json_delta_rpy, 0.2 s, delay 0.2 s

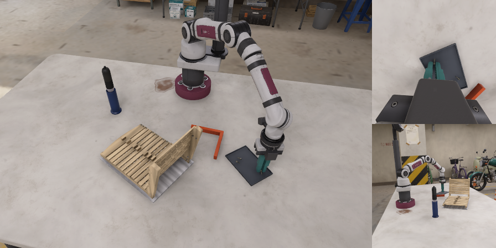R 413 325 15, 0 -1 -100, 25 -97 1, 7. Camera 993 191 765, -69 -16 -70, -22 98 -1

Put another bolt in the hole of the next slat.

{"arm": {"position": {"x": -0.1, "y": -1.0, "z": 6.0}, "rotation": {"roll": -0.2, "pitch": 0.0, "yaw": 0.2}, "grip": 0.05}}
